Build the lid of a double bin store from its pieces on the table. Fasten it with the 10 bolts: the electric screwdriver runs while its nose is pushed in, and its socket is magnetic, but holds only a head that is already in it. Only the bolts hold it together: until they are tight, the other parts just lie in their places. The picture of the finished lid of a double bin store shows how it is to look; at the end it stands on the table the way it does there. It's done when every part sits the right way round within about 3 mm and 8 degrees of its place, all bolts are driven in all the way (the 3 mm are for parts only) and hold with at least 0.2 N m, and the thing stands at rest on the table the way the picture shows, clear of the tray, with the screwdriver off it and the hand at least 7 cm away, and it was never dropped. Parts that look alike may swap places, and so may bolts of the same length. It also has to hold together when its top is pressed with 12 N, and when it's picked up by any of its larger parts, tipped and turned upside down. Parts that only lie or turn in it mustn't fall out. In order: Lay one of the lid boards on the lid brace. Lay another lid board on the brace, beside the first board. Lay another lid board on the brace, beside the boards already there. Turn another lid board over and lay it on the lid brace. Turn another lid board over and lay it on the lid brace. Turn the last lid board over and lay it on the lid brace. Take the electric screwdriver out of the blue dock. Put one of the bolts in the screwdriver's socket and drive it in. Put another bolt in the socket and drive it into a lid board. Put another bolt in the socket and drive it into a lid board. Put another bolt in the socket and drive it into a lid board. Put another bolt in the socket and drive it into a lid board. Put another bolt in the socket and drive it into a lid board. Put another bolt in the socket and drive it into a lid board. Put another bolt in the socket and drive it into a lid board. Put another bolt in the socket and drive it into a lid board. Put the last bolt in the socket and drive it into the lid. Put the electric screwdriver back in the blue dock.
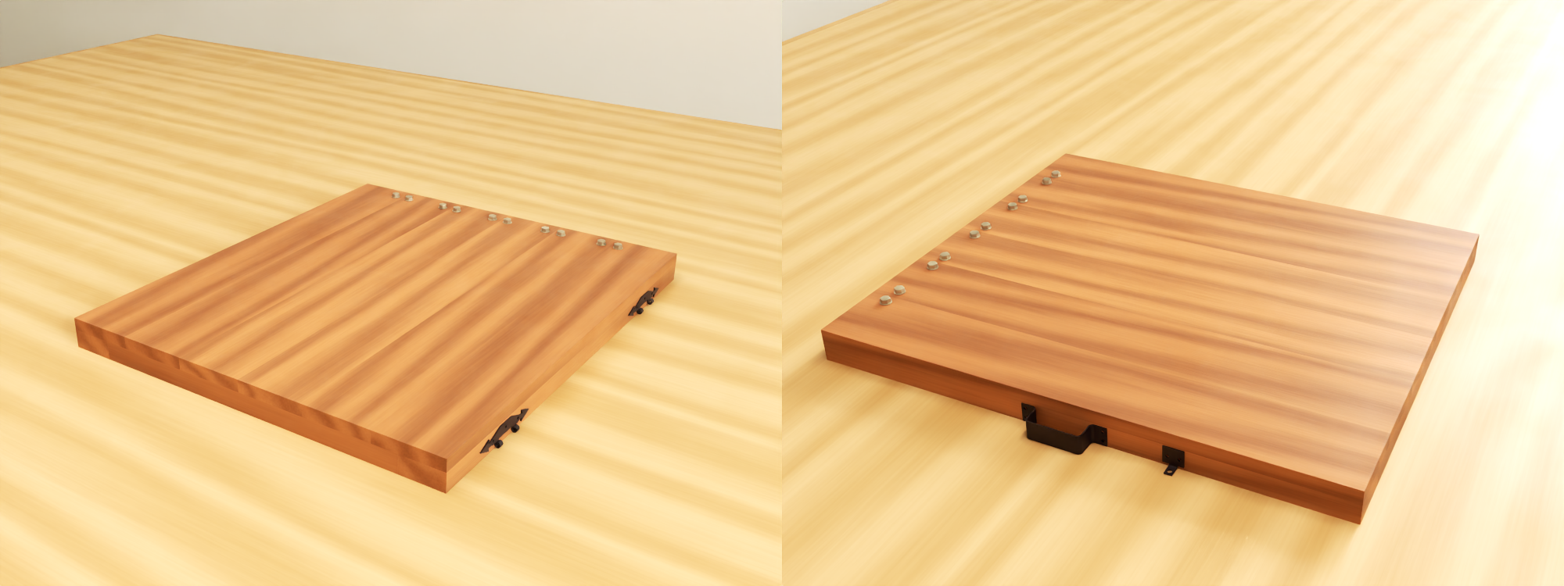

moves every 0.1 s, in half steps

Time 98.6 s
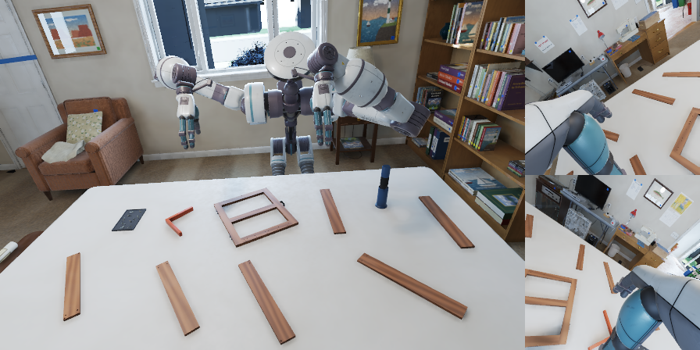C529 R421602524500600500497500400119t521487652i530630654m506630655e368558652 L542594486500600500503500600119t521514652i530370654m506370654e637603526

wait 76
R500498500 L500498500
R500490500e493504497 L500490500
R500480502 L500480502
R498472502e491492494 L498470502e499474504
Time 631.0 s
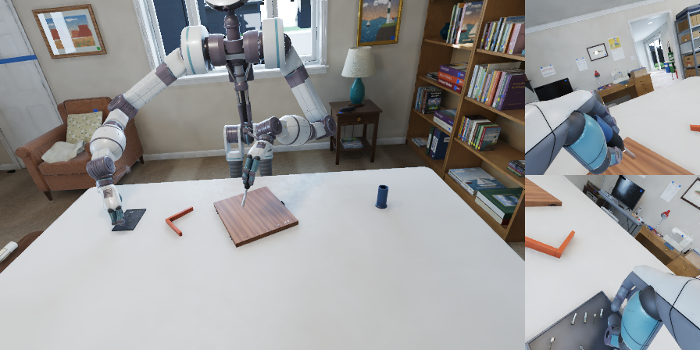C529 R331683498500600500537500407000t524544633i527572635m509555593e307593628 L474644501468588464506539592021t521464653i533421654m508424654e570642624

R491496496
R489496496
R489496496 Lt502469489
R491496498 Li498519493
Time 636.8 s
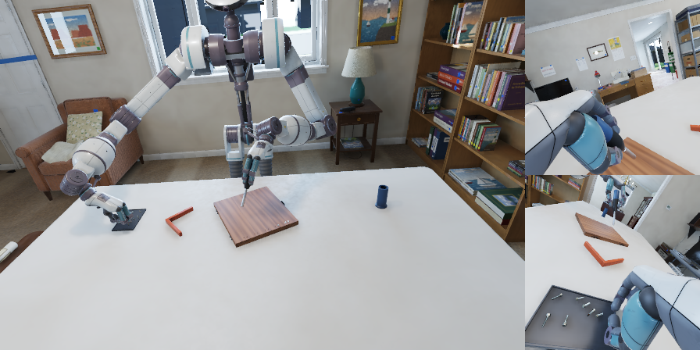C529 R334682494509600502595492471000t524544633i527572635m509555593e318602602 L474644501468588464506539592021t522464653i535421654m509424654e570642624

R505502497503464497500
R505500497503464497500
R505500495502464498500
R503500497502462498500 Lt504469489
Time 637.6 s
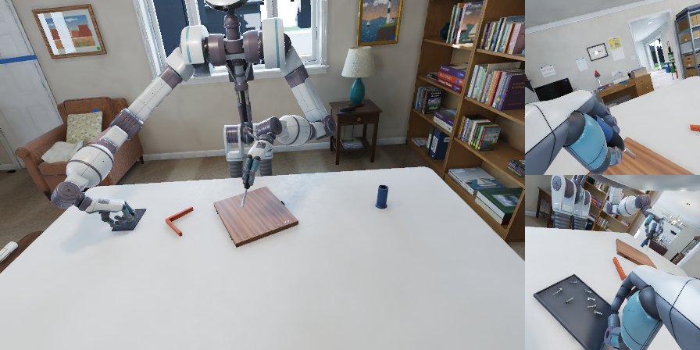C529 R337682492512599508596486522000t524544633i527572635m509555593e329601580 L474644501468588464506539592021t522464653i534421654m509424654e570642624

R509502496502484502500
R508502498
R506502499
R502500500500498500500
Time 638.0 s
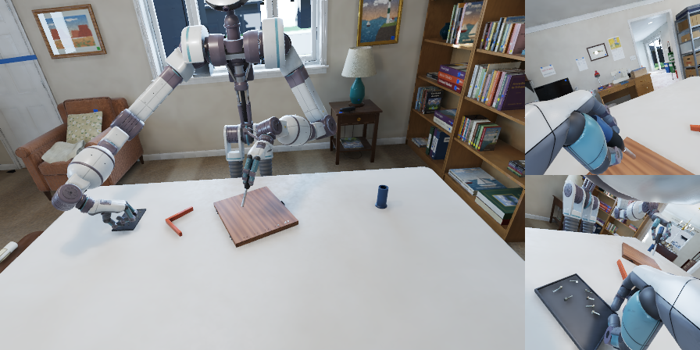C529 R339683492511599510595487529000t524544633i527572635m509555593e331600576 L474644501468588464506539592021t522464653i534421654m509424654e570642624

hold
hold
hold
hold
R500500500
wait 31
R499502504
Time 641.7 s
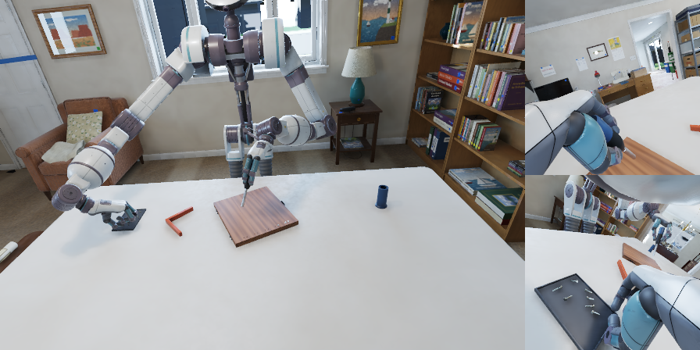C529 R339683492511599510594486530000t524544633i527572635m509555593e332600576 L474644501468588464506539592021t522464653i534421654m509424654e570642624

R497502507
R496504509500498500500
R496504511
R498504511502498500500
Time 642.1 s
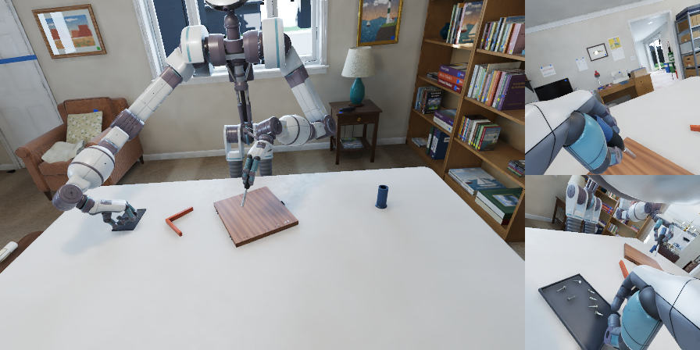C529 R338683494511599510594486531000t524544633i527572635m509555593e331601577 L474644501468588464506539592021t522464653i534421654m509424654e570642624

R498504511500496500500
R498504511500496500500
R496506511
R496504509500498500500
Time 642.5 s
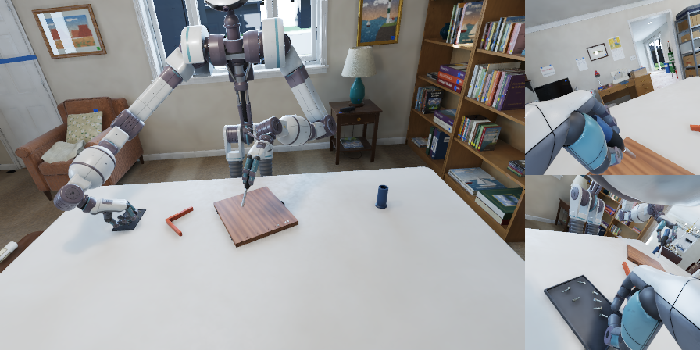C529 R337684496511599511593486533000t524544633i527572635m509555593e330601579 L474644501468588464506539592021t522464653i534421654m509424654e570642624

R496504511
R496502511500498500500
R496504509500498500500
R497508503
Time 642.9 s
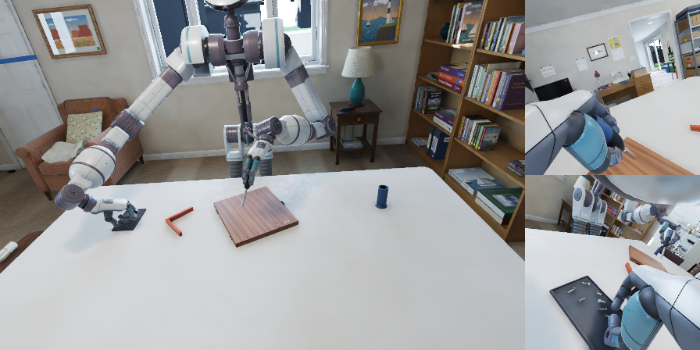C529 R337685498511599510593486534000t524544633i527572635m509555593e329601580 L474644501468588464506539592021t522464653i534421654m509424654e570642624

R500512500
R502512500
R500512500
R500512500
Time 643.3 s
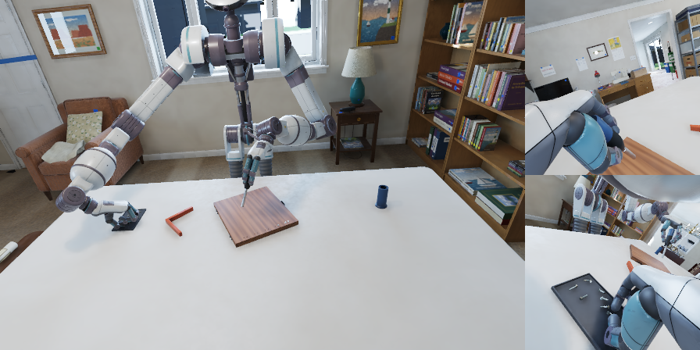C529 R337688498511599511593486534000t524544633i527572635m509555593e331602579 L474644501468588464506539592021t522464653i534421654m509424654e570642624

R500508500
R500500502
hold
Rt501500501
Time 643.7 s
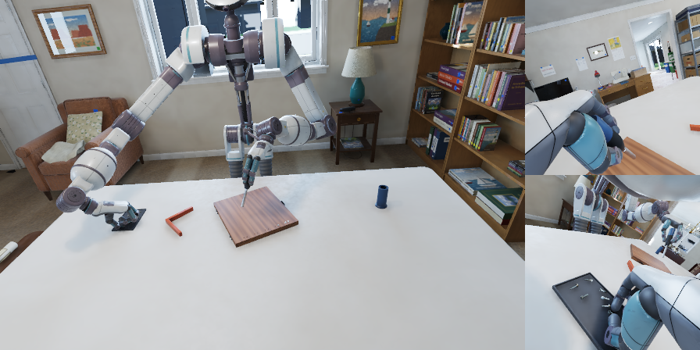C529 R336688498510599511593487535000t524544633i527572635m509555593e331602579 L474644501468588465506539592021t522464653i534421654m509424654e570642624

hold
hold
R502500500
hold
hold
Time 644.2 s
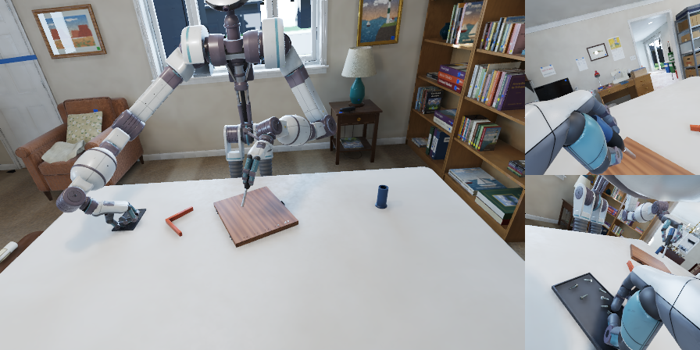C529 R337688498511599511593486534000t525544633i527572635m509555593e331602579 L474644501468588464506539592021t522464653i534421654m509424654e570642624

R500502500
R500504500
R500506500t499504500i500496500
hold
Rt500504500i501496500
